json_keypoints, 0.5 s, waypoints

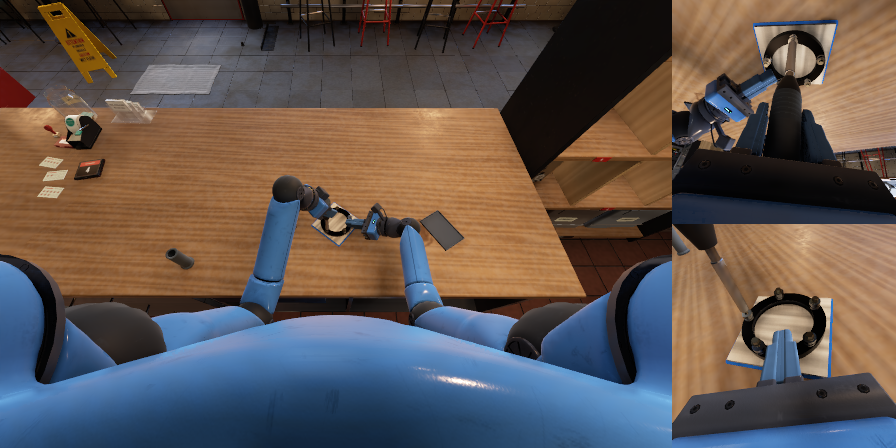R 526 -52 37, 33 83 -44, 93 -36 1, 0. L 507 26 175, 31 -40 -86, 79 61 0, 38. Base. Head 0 62. Camera 93 0 846, 47 0 -88, 0 -100 0
{"right": {"points": [486.6, -152.0, 90.1, 516.8, -48.4, 36.7, 535.5, -55.6, 36.9]}, "left": {"points": [469.8, 74.3, 278.2, 530.0, 44.2, 174.7, 483.8, 8.8, 174.5]}, "base": [0.0, 0.0, 0.000], "head": [0.001, 1.083]}

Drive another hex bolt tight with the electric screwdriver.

{"right": {"points": [486.2, -151.1, 86.2, 515.8, -48.0, 31.6, 534.5, -55.3, 31.7]}, "left": {"points": [471.3, 74.2, 273.4, 525.5, 40.3, 169.4, 489.5, 12.7, 169.5]}, "base": [0.0, -0.1, 0.000], "head": [0.002, 1.085]}
